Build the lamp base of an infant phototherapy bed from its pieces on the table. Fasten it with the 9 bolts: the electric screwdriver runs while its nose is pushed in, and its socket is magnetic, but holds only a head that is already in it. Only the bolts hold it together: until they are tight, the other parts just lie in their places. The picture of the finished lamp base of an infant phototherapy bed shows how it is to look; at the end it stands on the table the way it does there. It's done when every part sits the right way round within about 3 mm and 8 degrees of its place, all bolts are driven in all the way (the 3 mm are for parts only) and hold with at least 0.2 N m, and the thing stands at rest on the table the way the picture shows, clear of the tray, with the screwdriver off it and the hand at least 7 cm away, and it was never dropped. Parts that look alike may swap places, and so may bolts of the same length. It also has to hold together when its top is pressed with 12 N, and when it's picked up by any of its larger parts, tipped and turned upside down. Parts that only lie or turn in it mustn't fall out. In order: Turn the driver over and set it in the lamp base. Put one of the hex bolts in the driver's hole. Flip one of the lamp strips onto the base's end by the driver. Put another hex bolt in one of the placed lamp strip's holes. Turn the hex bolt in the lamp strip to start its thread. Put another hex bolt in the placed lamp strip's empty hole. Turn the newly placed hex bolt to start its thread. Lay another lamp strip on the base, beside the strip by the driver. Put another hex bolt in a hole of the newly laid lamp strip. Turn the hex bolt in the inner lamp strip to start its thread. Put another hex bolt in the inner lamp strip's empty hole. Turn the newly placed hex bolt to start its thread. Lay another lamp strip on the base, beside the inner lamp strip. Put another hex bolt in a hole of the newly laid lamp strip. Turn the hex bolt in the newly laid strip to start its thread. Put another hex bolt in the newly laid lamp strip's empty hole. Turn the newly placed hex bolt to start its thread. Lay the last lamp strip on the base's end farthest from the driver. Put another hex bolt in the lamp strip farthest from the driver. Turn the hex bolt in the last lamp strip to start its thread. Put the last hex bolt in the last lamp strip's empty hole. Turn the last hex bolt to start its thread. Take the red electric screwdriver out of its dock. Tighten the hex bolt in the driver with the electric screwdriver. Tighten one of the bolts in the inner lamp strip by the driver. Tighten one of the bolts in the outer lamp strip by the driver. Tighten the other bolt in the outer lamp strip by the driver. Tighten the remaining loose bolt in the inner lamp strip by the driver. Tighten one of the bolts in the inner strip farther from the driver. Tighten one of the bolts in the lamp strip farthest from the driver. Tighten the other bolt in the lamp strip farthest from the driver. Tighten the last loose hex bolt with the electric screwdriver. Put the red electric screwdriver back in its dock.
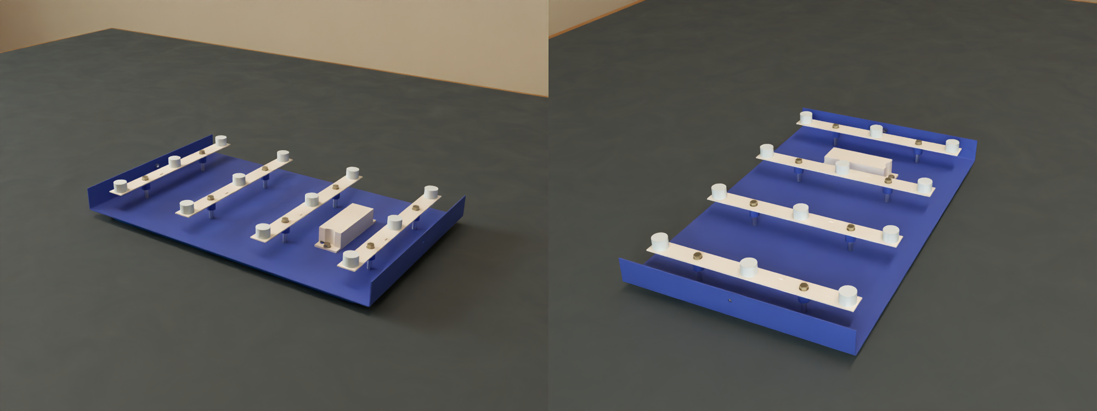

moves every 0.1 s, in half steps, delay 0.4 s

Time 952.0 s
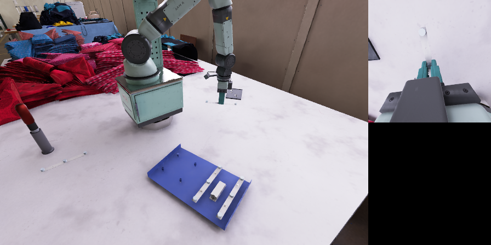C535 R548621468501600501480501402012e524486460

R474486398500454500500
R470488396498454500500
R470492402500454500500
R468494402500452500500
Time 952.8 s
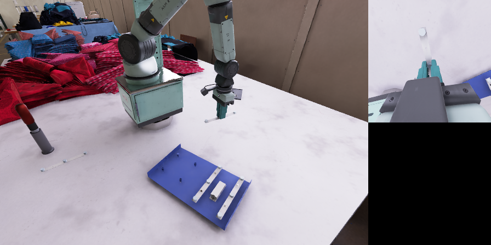C535 R539616422500600501549501413012e512480416

R450506407500472500500
R448508409498480500500
R446510410498490500500
R442510408
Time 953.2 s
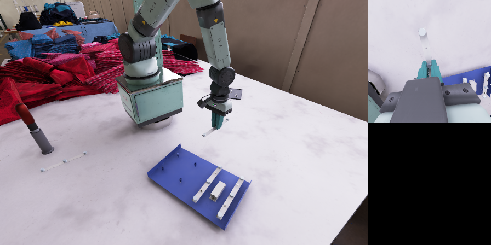C535 R531616405500600501571501429012e503481403

R442510410500500500500
R439510412
R439514416
R439518420
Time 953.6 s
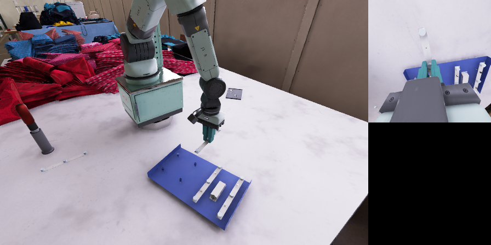C535 R520617386500600500579500439012e490483390

R450522437
R463526456
R479526477
R493522490
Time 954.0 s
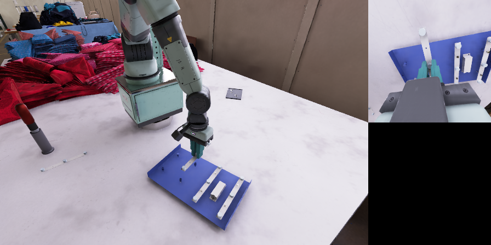C535 R507620366500600501579500439012e472489378

R498514498
R500506500
hold
hold
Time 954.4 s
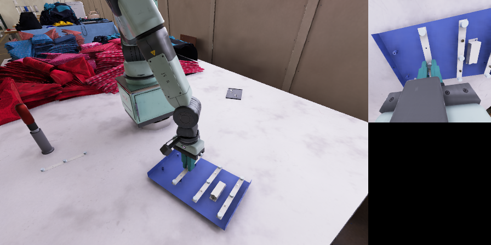C535 R501625360500600500579500439012e468492374

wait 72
R500502500
R500506500e494508494
R498506500
R498506500
hold
